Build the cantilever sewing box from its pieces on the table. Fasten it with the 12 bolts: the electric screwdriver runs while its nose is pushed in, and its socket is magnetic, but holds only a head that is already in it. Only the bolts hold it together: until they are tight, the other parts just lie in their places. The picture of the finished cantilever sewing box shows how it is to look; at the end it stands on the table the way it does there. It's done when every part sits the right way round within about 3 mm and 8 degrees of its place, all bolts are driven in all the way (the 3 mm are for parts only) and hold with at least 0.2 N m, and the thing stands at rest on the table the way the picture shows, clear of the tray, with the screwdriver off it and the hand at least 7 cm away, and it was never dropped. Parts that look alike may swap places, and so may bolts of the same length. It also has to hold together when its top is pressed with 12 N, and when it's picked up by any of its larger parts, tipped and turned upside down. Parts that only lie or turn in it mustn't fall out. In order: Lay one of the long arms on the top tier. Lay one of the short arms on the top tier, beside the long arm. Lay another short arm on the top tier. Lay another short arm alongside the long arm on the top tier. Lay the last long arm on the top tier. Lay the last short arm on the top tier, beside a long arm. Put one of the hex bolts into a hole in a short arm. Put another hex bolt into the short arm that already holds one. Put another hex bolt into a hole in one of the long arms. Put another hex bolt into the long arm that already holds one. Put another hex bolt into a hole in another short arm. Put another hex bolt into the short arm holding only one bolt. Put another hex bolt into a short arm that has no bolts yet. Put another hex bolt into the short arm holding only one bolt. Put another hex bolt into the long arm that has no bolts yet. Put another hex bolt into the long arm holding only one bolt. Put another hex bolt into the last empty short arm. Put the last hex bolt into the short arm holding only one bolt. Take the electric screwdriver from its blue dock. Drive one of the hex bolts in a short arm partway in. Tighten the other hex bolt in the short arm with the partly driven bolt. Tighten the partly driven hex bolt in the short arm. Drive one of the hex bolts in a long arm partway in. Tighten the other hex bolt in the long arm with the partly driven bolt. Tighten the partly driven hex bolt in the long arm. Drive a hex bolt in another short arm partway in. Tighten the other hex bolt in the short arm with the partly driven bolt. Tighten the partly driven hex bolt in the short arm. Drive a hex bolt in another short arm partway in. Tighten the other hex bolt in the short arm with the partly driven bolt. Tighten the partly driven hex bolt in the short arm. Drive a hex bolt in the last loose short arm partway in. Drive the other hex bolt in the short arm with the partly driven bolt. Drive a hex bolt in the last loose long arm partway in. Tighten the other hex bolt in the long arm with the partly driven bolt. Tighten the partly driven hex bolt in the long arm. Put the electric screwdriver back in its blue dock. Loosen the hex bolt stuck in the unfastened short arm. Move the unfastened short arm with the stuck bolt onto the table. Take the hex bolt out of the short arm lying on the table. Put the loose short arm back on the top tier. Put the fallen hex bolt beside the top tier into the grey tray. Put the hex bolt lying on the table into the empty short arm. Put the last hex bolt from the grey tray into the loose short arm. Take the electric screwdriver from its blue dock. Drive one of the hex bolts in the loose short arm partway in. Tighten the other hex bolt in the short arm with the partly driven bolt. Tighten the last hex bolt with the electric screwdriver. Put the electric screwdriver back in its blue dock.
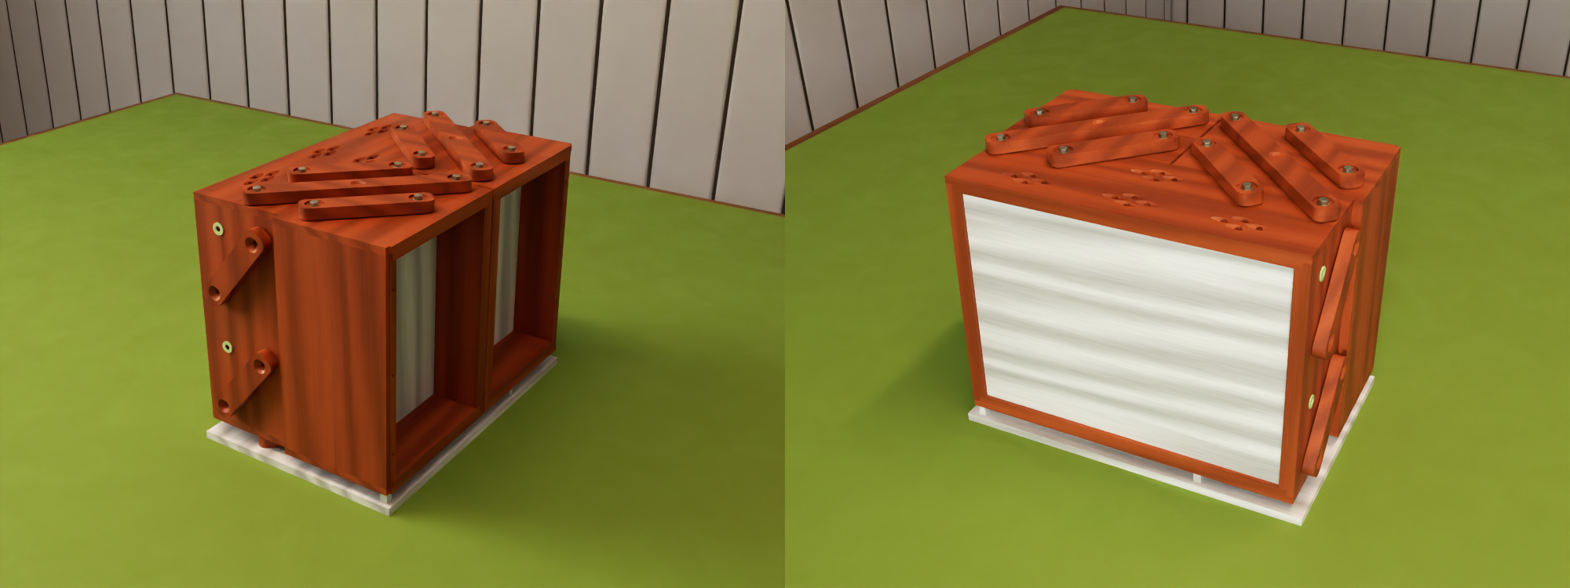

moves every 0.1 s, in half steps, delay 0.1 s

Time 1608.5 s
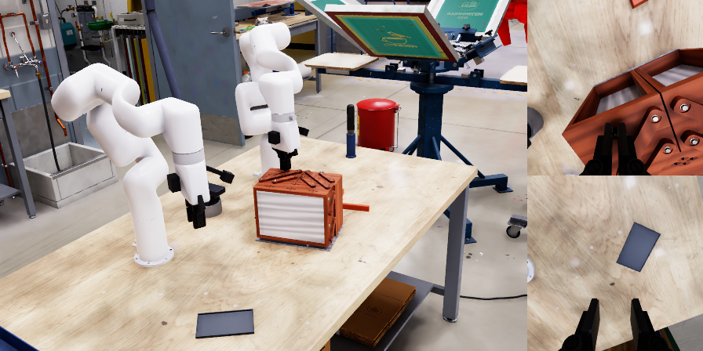C523 R446658557500600499544499410034e369591631 L505673676499600501569501427006e486588778

hold
hold
hold
hold
hold
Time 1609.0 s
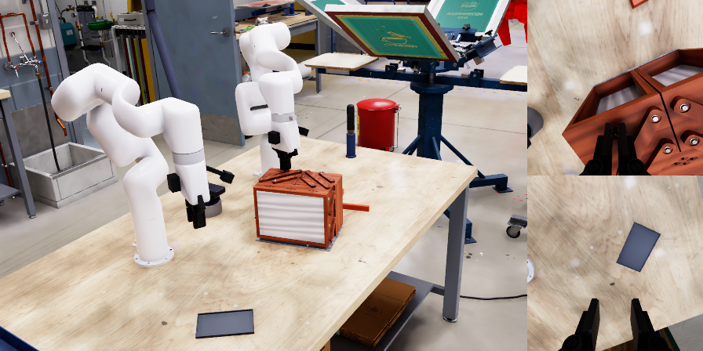C523 R446658557500600499544499410034e369591631 L505673676499600501569501427006e486588778

hold
hold
hold
hold
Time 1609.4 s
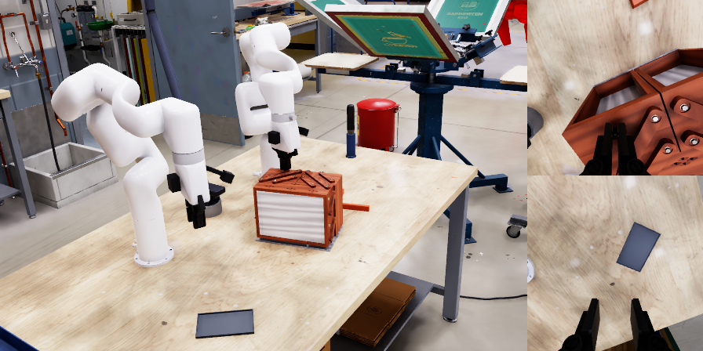C523 R446658557500600499544499410034e369591631 L505673676499600501569501427006e486588778

hold
hold
hold
hold
